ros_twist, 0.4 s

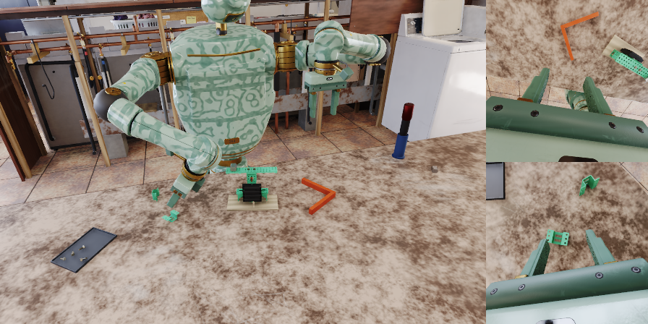R 448 -224 842, -36 -46 -81, -87 48 12, 60. L 419 246 1042, 0 1 -100, 1 -100 -1, 56. Base. Camera 1264 -163 1392, -86 16 -49, 21 98 -5

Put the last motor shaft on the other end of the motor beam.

right_twist: {linear: {x: 0.016, y: -0.056, z: -0.079}, angular: {x: -0.45, y: 0.04, z: -0.75}}
right_gripper: {position: 0.060}
left_twist: {linear: {x: 0.000, y: 0.000, z: 0.000}, angular: {x: 0.00, y: 0.00, z: 0.00}}
left_gripper: {position: 0.056}
cmd_vel: {linear: {x: 0.000, y: 0.000}, angular: {z: 0.000}}
